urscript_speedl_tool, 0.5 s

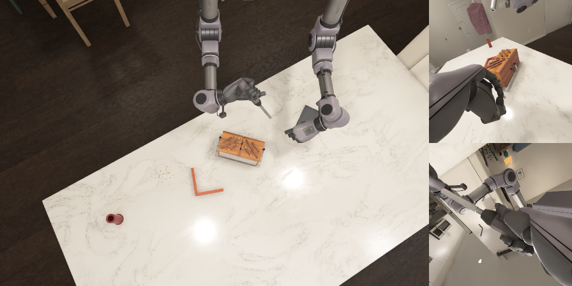R 164 940 450, 71 -45 -54, 59 -2 80, 0, tips 64 97 78, 20 32 76, 5 29 63, -10 28 59, -27 39 71. L 340 1235 427, -22 96 19, 86 10 49, 0, tips 16 -41 108, 21 -53 109, 5 -44 67, -12 -41 60, -27 -39 54. Base. Camera 1358, 0 96 29, 100 0 0

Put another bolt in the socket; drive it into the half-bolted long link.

speedl(in_tool([0.000, 0.000, 0.000, 0.00, 0.00, 0.00]), a=5) # right
rq_move(255) # right
set_thumb([0.000, 0.000, 0.000]) # right
set_index([0.000, 0.000, 0.000]) # right
set_middle([0.000, 0.000, 0.000]) # right
set_ring([0.000, 0.000, 0.000]) # right
set_little([0.000, 0.000, 0.000]) # right
speedl(in_tool([0.025, -0.084, -0.044, 0.52, 0.55, -0.80]), a=5) # left
rq_move(255) # left
set_thumb([0.000, 0.000, 0.000]) # left
set_index([0.000, 0.000, 0.000]) # left
set_middle([0.000, 0.000, 0.000]) # left
set_ring([0.000, 0.000, 0.000]) # left
set_little([0.000, 0.000, 0.000]) # left
set_base([0.000, 0.000, 0.000])
